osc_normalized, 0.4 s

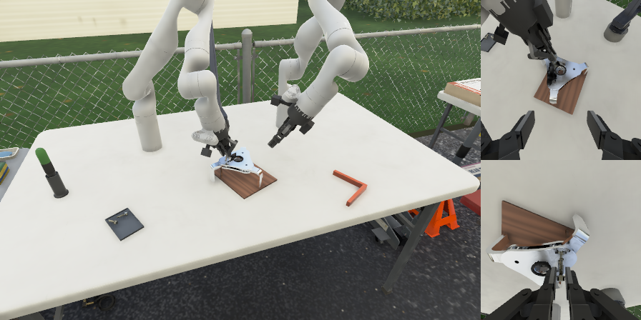R 382 -69 124, -26 28 -92, -70 -71 -2, 13. L 488 85 214, -38 -39 -84, -71 70 0, 76. Camera 1204 -267 679, -78 24 -58, 30 95 0

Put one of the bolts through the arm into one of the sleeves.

[0.006, -0.025, -0.007, 0.137, 0.137, -0.001, 1.00, 0.000, 0.000, 0.000, 0.000, 0.000, 0.000, -0.77]
